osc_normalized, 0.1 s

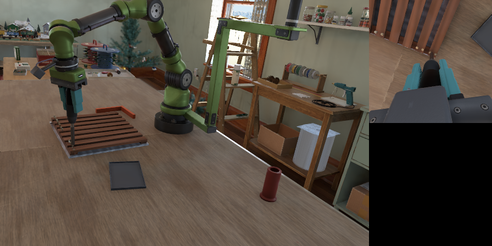R 434 134 165, -12 -8 -99, -58 81 0, 31. Camera 584 1042 476, -49 -80 -36, -87 48 11

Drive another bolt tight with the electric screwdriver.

[0.002, -0.008, -0.001, 0.000, 0.000, 0.000, 1.00]
